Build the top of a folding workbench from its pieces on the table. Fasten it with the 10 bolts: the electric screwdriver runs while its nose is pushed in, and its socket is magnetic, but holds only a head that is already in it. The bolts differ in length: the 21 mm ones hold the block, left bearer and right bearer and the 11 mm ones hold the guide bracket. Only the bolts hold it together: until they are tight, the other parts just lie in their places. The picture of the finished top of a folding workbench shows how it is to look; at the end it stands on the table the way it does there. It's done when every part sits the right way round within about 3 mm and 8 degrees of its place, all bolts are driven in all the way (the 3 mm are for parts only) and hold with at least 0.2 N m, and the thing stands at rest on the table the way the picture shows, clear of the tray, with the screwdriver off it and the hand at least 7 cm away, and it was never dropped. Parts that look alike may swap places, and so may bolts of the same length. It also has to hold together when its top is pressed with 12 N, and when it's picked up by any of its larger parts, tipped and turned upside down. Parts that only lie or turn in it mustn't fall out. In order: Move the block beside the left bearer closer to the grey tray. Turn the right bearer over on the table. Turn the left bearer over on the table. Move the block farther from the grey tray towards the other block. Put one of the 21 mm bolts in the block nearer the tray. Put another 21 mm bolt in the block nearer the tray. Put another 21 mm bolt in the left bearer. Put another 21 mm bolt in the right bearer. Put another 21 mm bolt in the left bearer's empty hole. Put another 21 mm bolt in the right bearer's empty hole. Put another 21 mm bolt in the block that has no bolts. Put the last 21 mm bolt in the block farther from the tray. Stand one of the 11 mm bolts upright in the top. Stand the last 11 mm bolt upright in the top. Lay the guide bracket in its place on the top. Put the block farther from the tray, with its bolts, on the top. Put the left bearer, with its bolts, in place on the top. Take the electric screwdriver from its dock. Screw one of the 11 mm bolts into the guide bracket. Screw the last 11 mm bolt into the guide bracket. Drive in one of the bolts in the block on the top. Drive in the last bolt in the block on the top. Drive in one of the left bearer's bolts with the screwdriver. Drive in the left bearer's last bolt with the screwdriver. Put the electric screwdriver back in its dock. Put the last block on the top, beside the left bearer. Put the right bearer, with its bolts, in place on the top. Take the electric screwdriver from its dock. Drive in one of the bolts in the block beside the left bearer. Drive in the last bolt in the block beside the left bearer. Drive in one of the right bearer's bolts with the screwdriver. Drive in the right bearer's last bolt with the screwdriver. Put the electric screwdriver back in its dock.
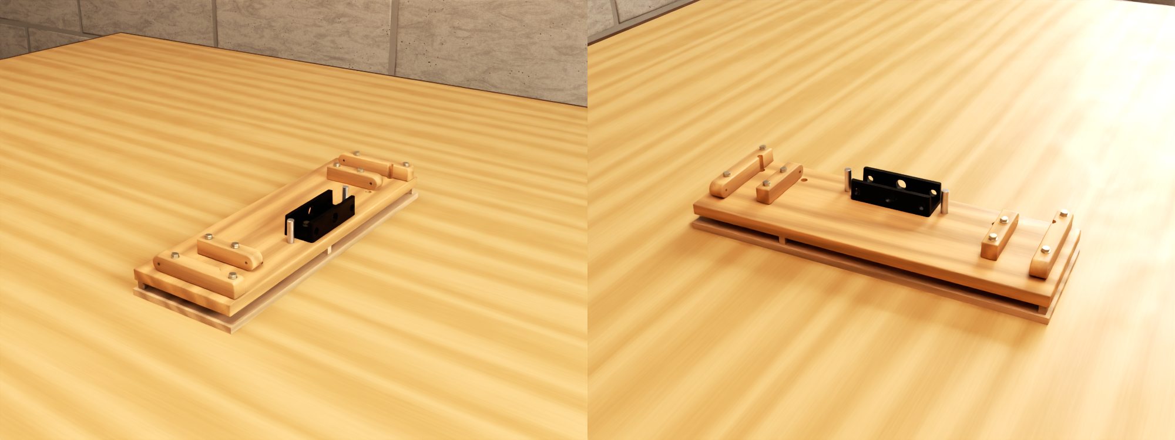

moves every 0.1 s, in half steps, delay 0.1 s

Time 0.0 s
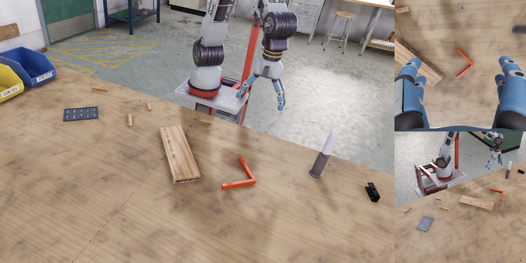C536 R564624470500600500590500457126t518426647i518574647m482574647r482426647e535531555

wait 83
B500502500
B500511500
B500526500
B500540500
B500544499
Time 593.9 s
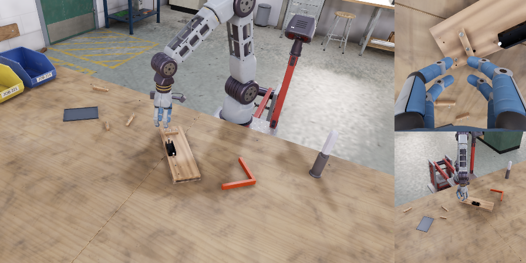C536 R476676500500600500480500402023t518481647i518520647m482520647r482480647e542561545

R447498524500562500500
R449496525500562500500
R447498527500562500500
R447504527500562500500
R447510527500564500500
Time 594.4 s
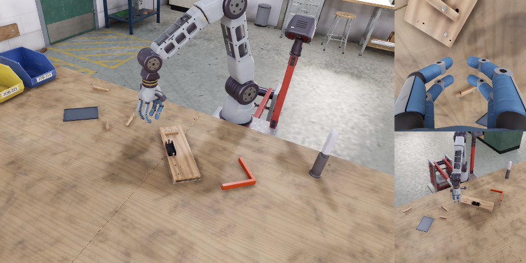C536 R462675507500600500430500429023t518481647i518520647m482520647r482480647e534564545

R447514527501564502500
R447516527501562502500
R449514525500562500500
R449516525500562500500
R451518526501558502500
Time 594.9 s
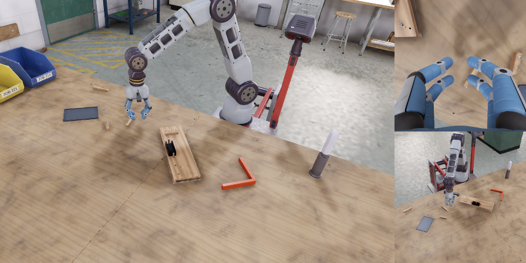C536 R447680515501600500401501484023t518481647i518520647m482520647r482480647e522569545

R458520521501548502500
R468518515500538500500
R479516509500524500500
R488512504500512500500
hold
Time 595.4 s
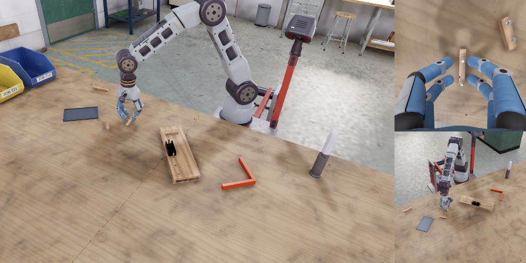C536 R439684519501600500401501514023t518481647i518520647m482520647r482480647e516572545

hold
hold
R500502500
hold
hold
hold
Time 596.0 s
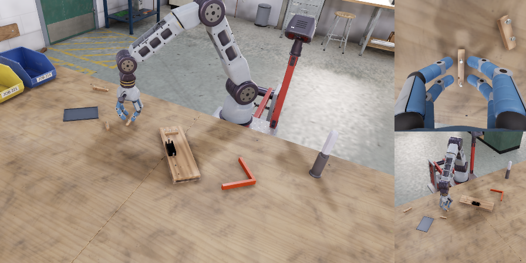C536 R439684519501600500401501515023t518481647i518520647m482520647r482480647e515572545

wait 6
R500504500500502500500
R500510500500504500500
R500518500500504500500
R499524498500504500500
R498522501
R498514501
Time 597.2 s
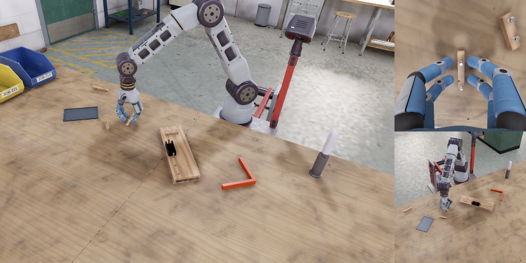C536 R439688519501600500402501517023t518481647i518520647m482520647r482480647e513573545

R500506503
hold
hold
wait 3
R500504500
R500508500
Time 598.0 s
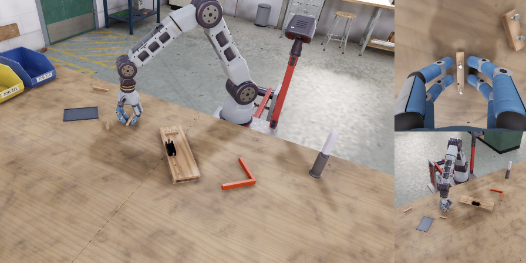C536 R439690519501600500402501518023t518481647i518520647m482520647r482480647e512574545

R500510500e499510498
hold
Ri500501500
R500502500
hold
hold
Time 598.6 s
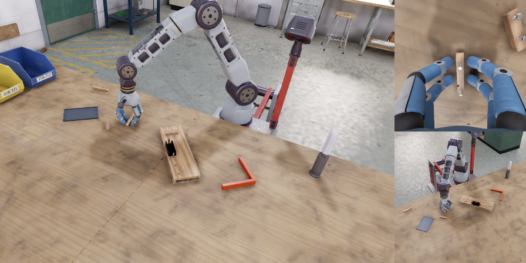C536 R439691519500600500402500518023t518481647i518519647m482520647r482480647e512575545

hold
Rt500501500m500499500r500501500
Rt500505500i500496500m500496500r500504500
Rt500506500i500495500m500495500r500505500
Rt500506500m500495500r500505500
Rt500506500i500495500m500495500r500505500
Ri500495500m500495500r500505500
Ri500495500m500495500r500505500
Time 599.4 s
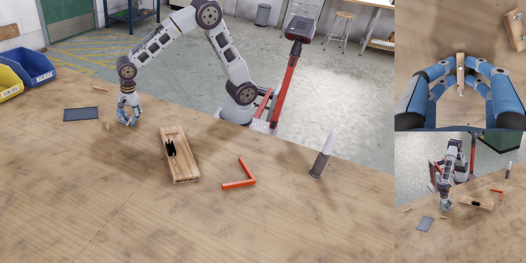C536 R439691519501600500402501517011t518487647i518515647m482514647r482486647e512575545

Rt500504498i500496498m500496498r500504498
Rt500507496i500491496m500492496r500509496
Ri500490496m500492496
Rt500507497
Ri500491497
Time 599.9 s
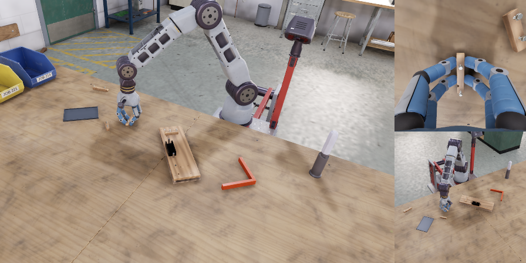C536 R439691519500600500402500518009t518489646i518513646m482513646r482488646e512575545

hold
hold
hold
hold
hold
hold
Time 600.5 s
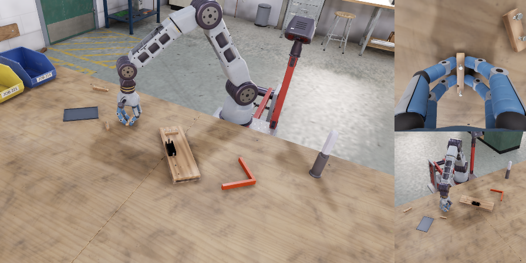C536 R439691519500600500402500518009t518489646i518513646m482513646r482488646e512575545

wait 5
R500500500t500506498i500491496
R500494500
R499484498
R498470501
R498458501
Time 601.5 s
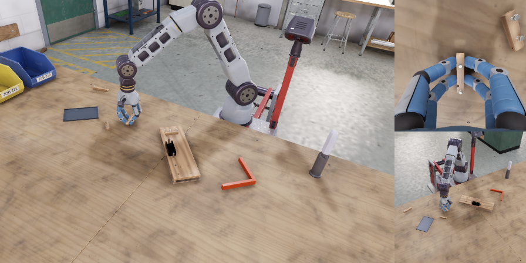C536 R439689519501600500402501518009t518488647i518513646m482513646r482488646e513575545

R503454495500496500500i500491497
R512458486502490499500
R520464474502482499500
R525472465500476500500
R532482457500472500500
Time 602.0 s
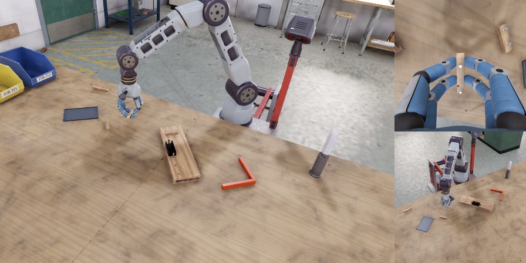C536 R442678515501600501400501508009t518489647i518513646m482513646r482488646e518571545

R536488451500470500500
R538492452499468498500
R539490456499468498500
R538488457500468500500
R536490456500468500500
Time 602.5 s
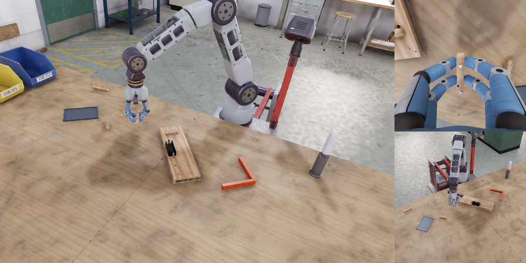C536 R451675503501600501402501480009t518489647i518513646m482513646r482488646e525569542

R536492456499468498500
R538492455499468498500
R542490454500468500500
R542490454498470501500
R539490456498470501500
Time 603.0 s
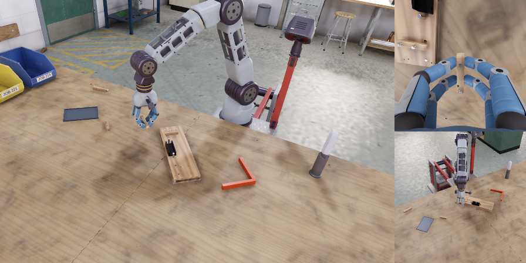C536 R461672491500600501412501452009t518489647i518513646m482513646r482488646e530568539

R536492456500468500500
R538490455499466498500
R539490456499468498500
R539492459500468500500
R537494460500468500500
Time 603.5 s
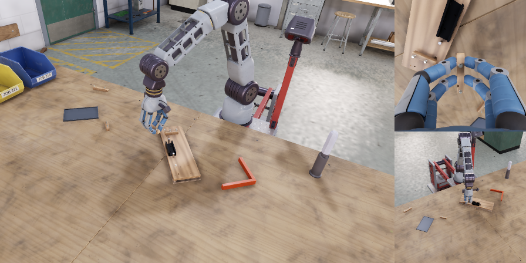C536 R471670480500600500429500429009t518489647i518513646m482513646r482488646e535567536

R535498457499468498500
R535502454499468498500
R536504456500468500500
R538504457500468500500
R536508456500468500500
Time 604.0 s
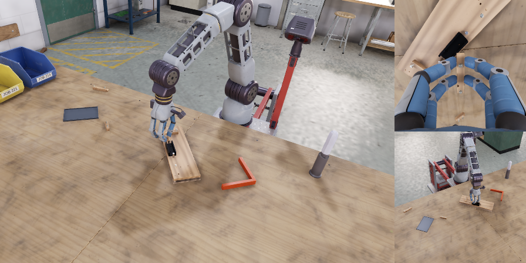C536 R481670468500600500453500412009t518489647i518513646m482513646r482488646e538567532

R535510454500470500500
R535508454499470498500
R535508454499468498500
R537508453500468500500
R538508455500468500500
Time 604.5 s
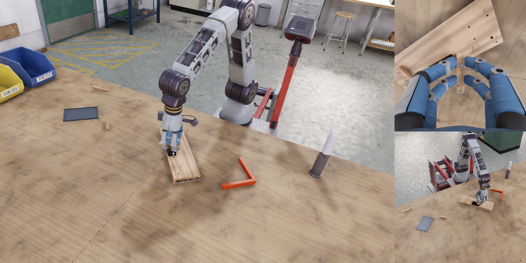C536 R491672455500600501483501401009t518489647i518513646m482513646r482488646e540569524

R536504456498468501500
R535504457497468500500
R535504457499468498500
R535506457500468500500
R532508460500472500500
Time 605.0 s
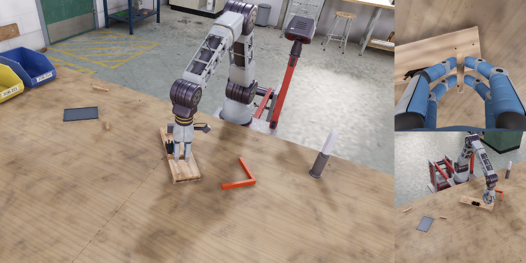C536 R499674444500600500510500401009t518489647i518513646m482513646r482488646e541571519

R526514469500476500500
R517520479500484500500
R510522487500490500500
R505520493
R503516498
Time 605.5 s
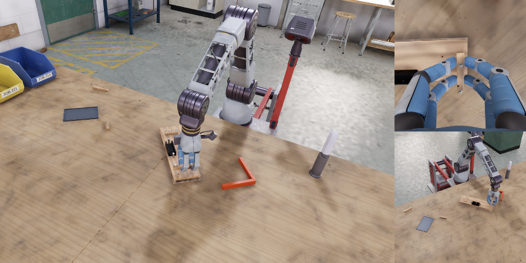C536 R504678438500600500526500404009t518489647i518513646m482513646r482488646e542573514

R500508500
hold
hold
hold
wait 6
Rt500507497
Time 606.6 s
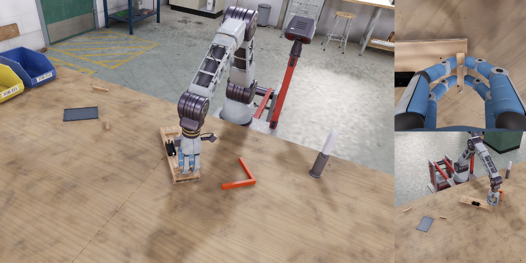C536 R504679437500600500526500403009t518489647i518513646m482513646r482488646e542574513

hold
hold
hold
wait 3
R500504500
R500508500500498500500
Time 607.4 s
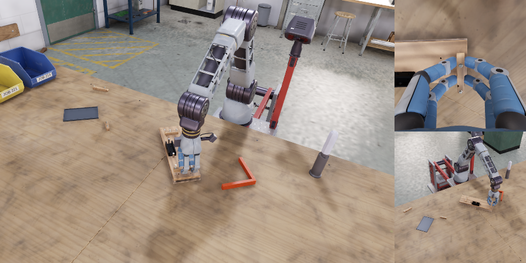C536 R504679437500600500526500403009t518489647i518513646m482513646r482488646e542574513

R500512500
R500512500500498500500
R500510500
R498508501
hold
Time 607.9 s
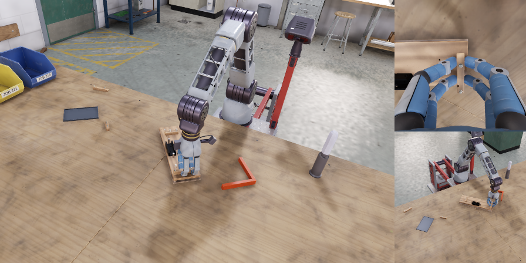C536 R504682438500600500527500404009t518489647i518513646m482513646r482488646e542575512

hold
hold
hold
hold
hold
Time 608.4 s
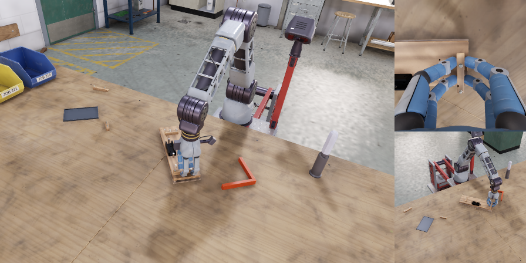C536 R504683438500600500527500404009t518489647i518513646m482513646r482488646e541575512

hold
hold
hold
Ri500490496
hold
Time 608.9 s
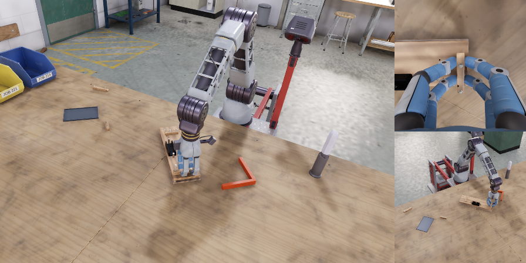C536 R504683438500600500527500404009t518489647i518513646m482513646r482488646e541575512

hold
hold
hold
R500502500
R500508500
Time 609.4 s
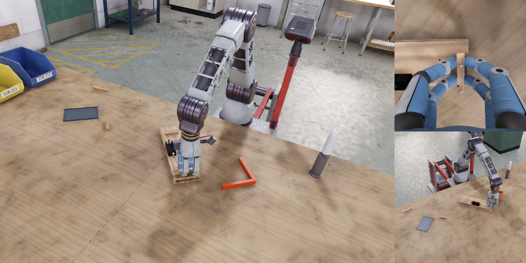C536 R504683438500600500527500404009t518489647i518513646m482513646r482488646e541575512

R501516502e501516502
R502514499
R502506499
Ri500491497m500492497
hold
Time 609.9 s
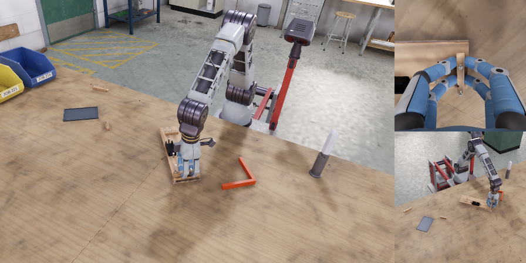C536 R504685438500600500528500404009t518489646i518513646m482513646r482488646e542577512

hold
hold
hold
hold
hold
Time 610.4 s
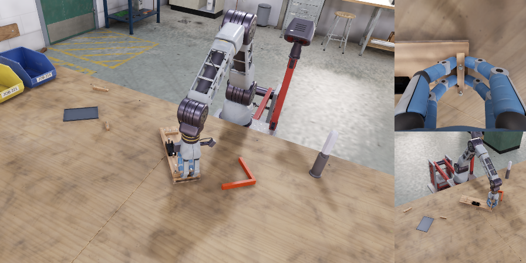C536 R504685438500600500527500404009t518489646i518513646m482513646r482488646e542577512

hold
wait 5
Rt500505498i500494498m500494498r500506498
Rt500501499i500498499m500498499r500502499
Rt500499500i500501500m500501500r500499500
hold
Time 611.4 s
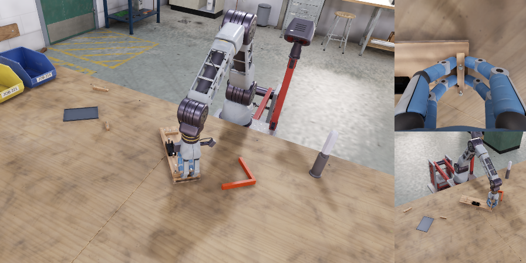C536 R504685438500600500527500404010t518488646i518514646m482513646r482487646e542577512

Rt500499500i500501500m500501500r500499500
Rt500499500i500501500m500501500r500499500
Rt500496500i500504500m500504500r500496500
Ri500504500
hold
Rt500498500i500501500m500499500
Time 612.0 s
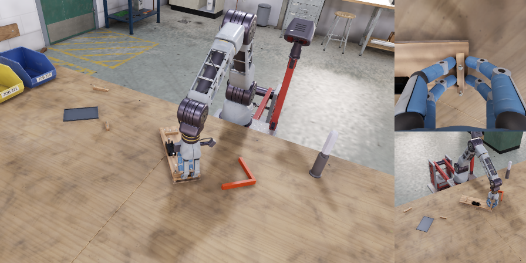C536 R505685438500600500527500404018t518484646i518518646m482517646r482484646e542577512

Ri500499500m500499500
hold
Rt500501500
Rt500501500i500499500
hold
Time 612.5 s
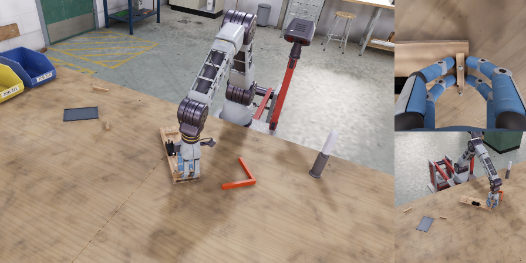C536 R505685438500600500527500404019t518483646i518517646m482517646r482483646e542577512

hold
hold
R500496500
R500484500e500484500
R500468500t500499500e500466500
